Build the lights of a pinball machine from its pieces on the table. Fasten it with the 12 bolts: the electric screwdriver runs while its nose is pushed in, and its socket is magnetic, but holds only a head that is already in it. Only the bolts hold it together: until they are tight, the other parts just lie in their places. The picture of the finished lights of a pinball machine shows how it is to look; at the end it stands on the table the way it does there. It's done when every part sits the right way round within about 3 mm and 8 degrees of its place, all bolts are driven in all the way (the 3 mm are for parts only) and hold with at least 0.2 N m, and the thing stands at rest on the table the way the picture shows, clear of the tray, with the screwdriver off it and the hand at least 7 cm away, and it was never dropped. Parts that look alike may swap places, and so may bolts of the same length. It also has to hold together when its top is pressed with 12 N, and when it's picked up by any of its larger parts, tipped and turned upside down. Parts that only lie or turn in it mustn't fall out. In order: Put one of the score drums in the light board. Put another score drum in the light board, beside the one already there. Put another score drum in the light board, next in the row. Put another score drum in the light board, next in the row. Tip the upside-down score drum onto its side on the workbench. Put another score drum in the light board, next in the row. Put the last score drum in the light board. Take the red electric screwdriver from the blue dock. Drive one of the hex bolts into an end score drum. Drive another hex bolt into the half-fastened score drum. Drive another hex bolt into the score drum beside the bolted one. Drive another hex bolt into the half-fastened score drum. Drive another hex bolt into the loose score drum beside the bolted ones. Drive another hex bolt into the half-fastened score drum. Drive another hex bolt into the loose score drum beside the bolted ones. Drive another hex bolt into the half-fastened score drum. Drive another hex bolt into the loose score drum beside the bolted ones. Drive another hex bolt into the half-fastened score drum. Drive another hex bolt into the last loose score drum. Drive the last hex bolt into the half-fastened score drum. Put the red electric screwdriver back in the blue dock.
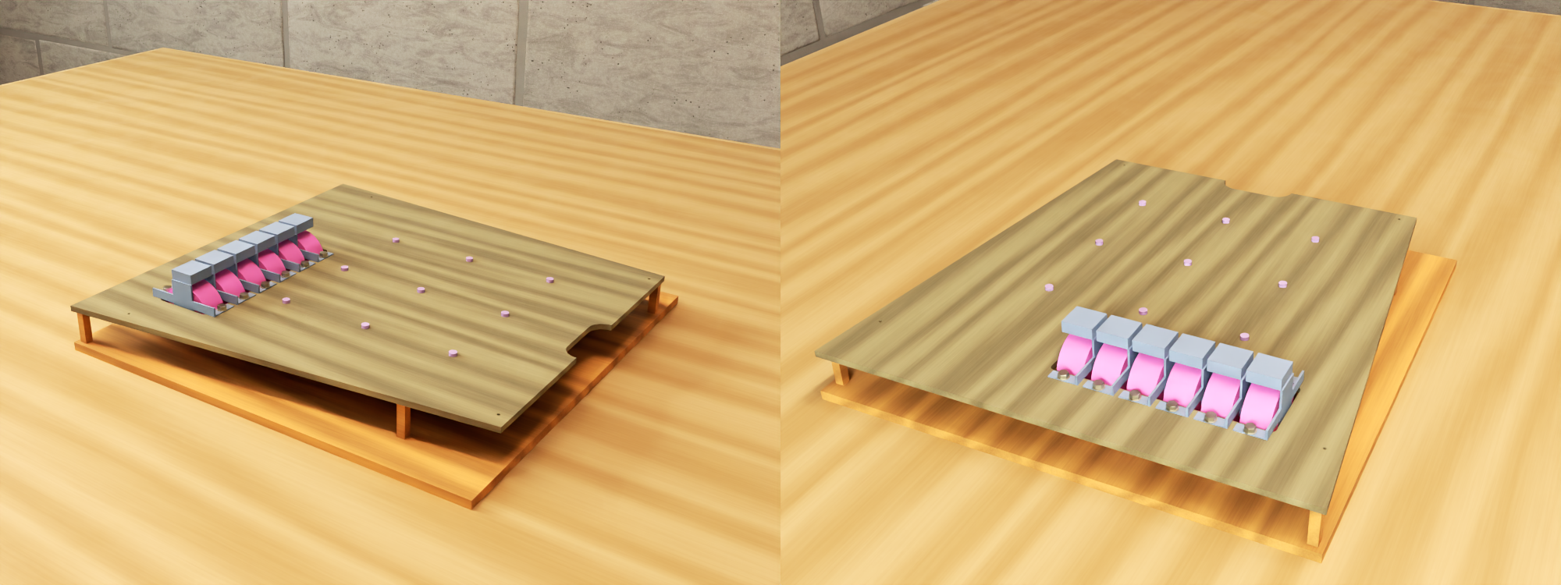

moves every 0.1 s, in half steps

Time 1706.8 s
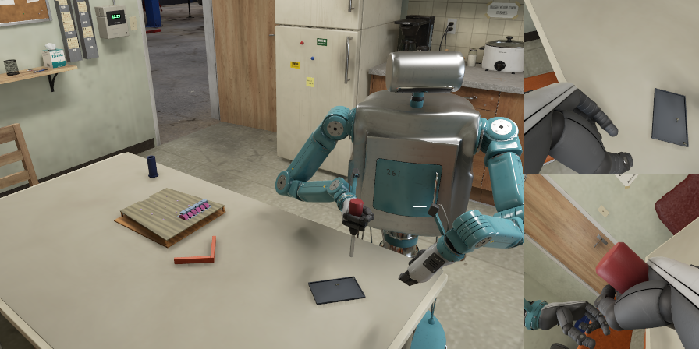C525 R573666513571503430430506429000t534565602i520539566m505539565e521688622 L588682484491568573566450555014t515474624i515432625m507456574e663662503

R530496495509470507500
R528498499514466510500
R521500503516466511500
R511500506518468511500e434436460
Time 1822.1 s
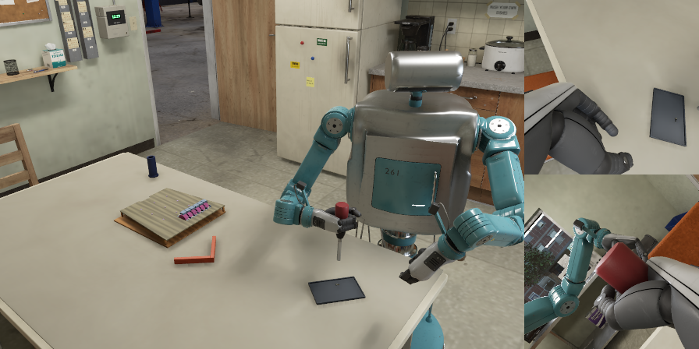C525 R566668529597498524524505403000t534565602i520540566m506540565e524692608 L589682485489568573566450556014t515474624i515432625m507456574e663662506

hold
Rm500507492
hold
hold
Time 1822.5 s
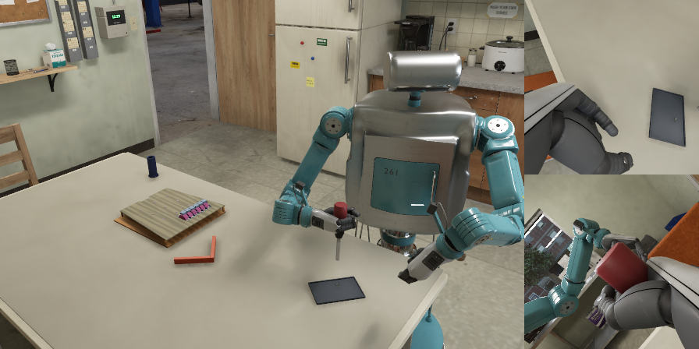C525 R565668529597498524524505403000t534565602i520539566m506539565e524692609 L588682486490568573566450556014t515474624i515432625m507456574e662662506

hold
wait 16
Rm499507491
hold
hold
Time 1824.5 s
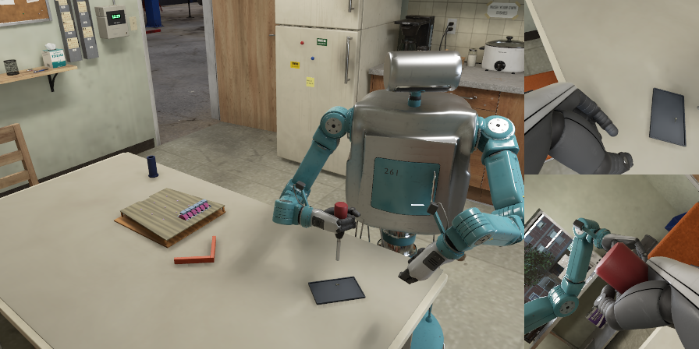C525 R565668529597498524524505403000t534565602i520539565m505539564e524692609 L588682486490568573566450556014t515474624i515432625m507456574e662662506

hold
Rm500508492
hold
Rm501508492
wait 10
Rm500508493
hold
hold
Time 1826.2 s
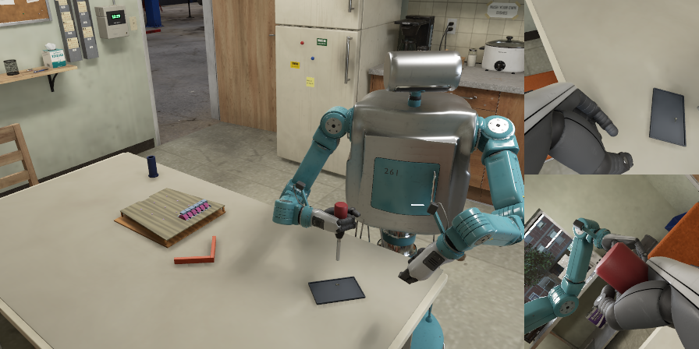C525 R565668529597498524524505403000t534565602i520539565m505539565e524692609 L588682486490568573566450556014t515474624i515432625m507456574e662662506

hold
hold
hold
hold
hold
hold
hold
hold
hold
hold
hold
hold
hold
hold
hold
hold
Rm500508492
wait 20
Rm500507492
hold
hold
hold
hold
hold
hold
hold
hold
hold
hold
hold
hold
Re487492504
Re461478511
Re443466514
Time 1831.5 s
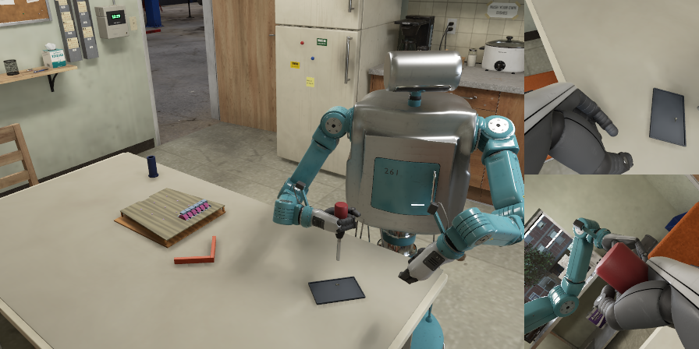C525 R565668529597498524524505403000t534565602i520539565m505539565e520690610 L588682486490568573566450556014t515474624i515432625m507456574e663662506

Re440460514
Re443458510
Re446456507
Re460466505
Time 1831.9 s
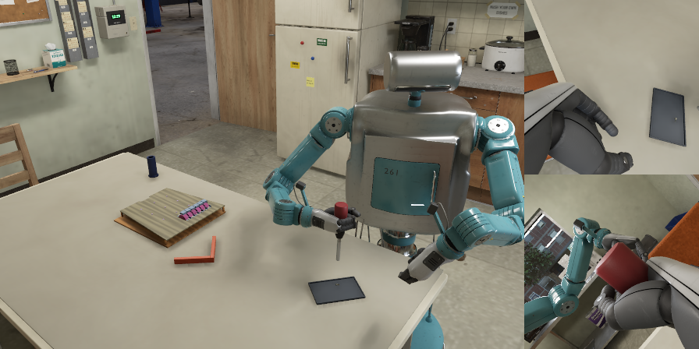C525 R565668529597498524524505403000t534565602i520539565m505539565e508681612 L588682486490568573566450556014t515474624i515432625m507456574e663662506

hold
hold
hold
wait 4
R500504498500504502500
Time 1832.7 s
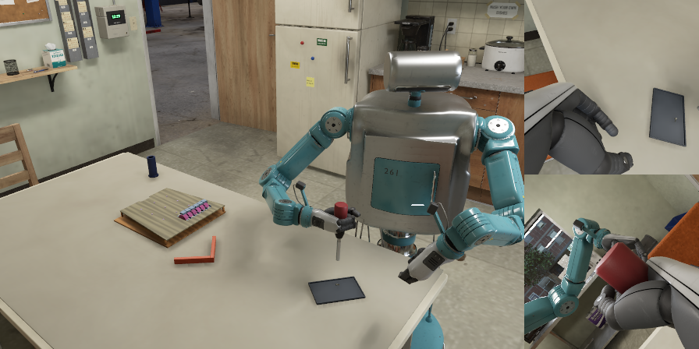C525 R565668529597498524524505403000t534565602i520539565m505539565e506680612 L588682486490568573566450556014t515474624i515432625m507456574e662662506

R501516494500514502500
R503528491500524500500
R504534489500530500500
R506536485498532500500
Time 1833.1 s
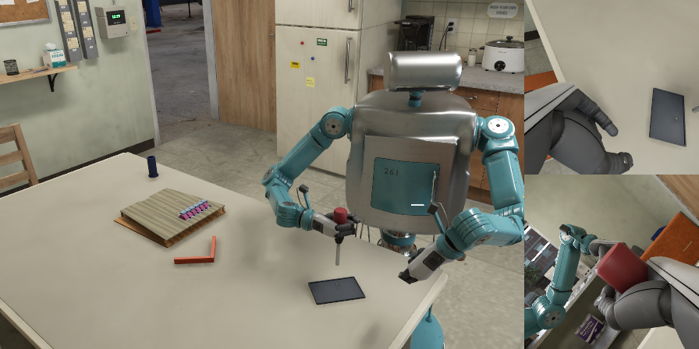C525 R566673527600498509509505401000t534565602i520539565m505539565e509682618 L588682486490568573566450556014t515474624i515432625m507456574e662662506

R503538483498534502500
R502540486500532502500m501508492
R500544490500524500500
R501542494500516500500
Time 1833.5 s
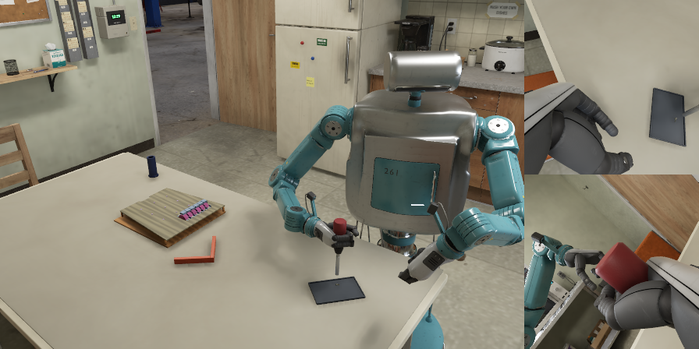C525 R566682523599497487487505401000t534565602i520539565m506539565e516686625 L588682486490568573566450556014t515474624i515432625m507456574e663662506

R502532498500508502500
R502518500e502500502
R500510500
R500508498
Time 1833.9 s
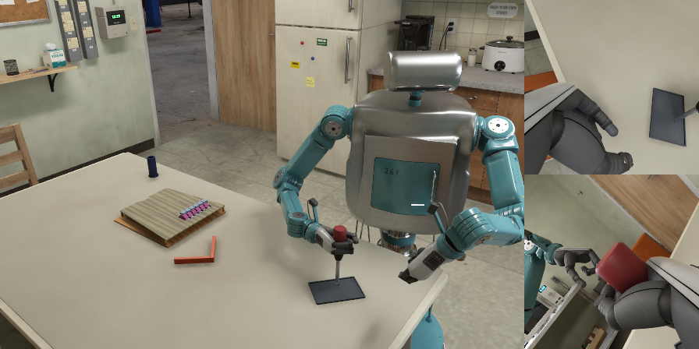C525 R566687522599498484484505401000t534565602i520539566m506539565e518687626 L588681486490568573566450556014t515474624i515432625m507456574e663662506

hold
Rm500507492
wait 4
Rm499508492
hold
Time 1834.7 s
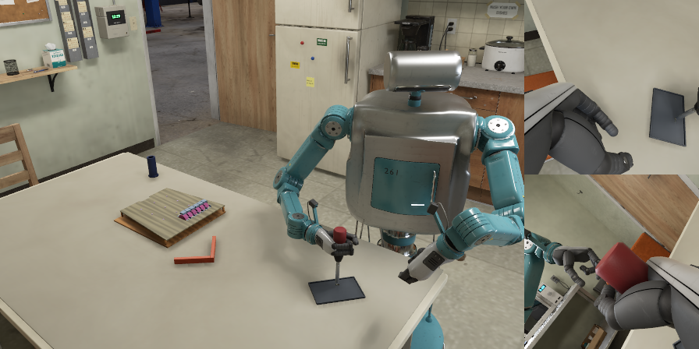C525 R566688522599498484484505401000t534565602i520539565m505539565e519687626 L588682486490568573566450556014t515474624i515432625m507456574e662662506

hold
hold
hold
hold
Rm501507492
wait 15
Rm500508492
hold
hold
hold
hold
hold
hold
hold
hold
hold
hold
hold
hold
hold
hold
R500502500
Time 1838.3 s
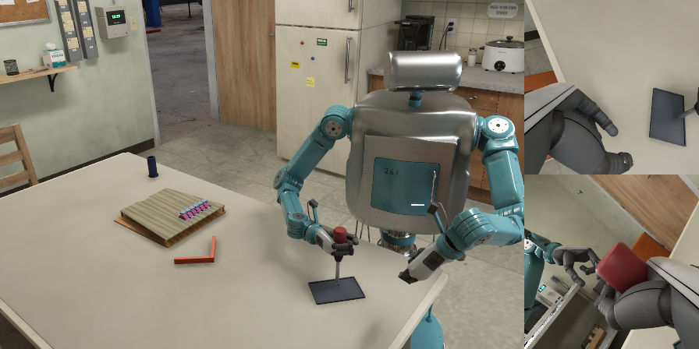C525 R566688522599498484484505401000t534565602i520539565m506539565e519687626 L588682486490568573566450556014t515474624i515432625m507456574e662662506

R500508500i502509493
R500510500
R498510500
R498506500
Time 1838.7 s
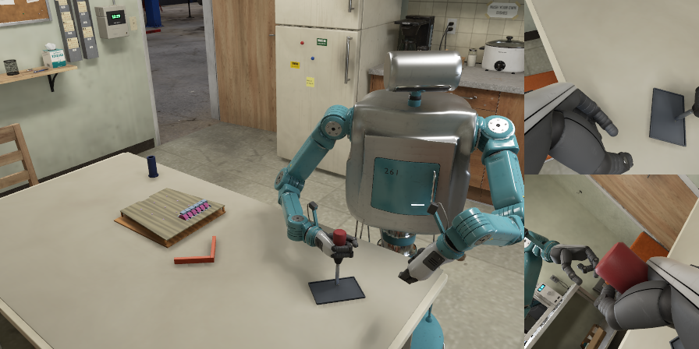C525 R566690522599498484484505401000t534565602i521540566m506539565e520688626 L588682486490568573566450556014t515474624i515432625m507456574e662662506

R500502500m499508492
Ri501509492
hold
hold
Ri501509492
hold
Rm500508492
hold
Ri501509492
Rm501508492
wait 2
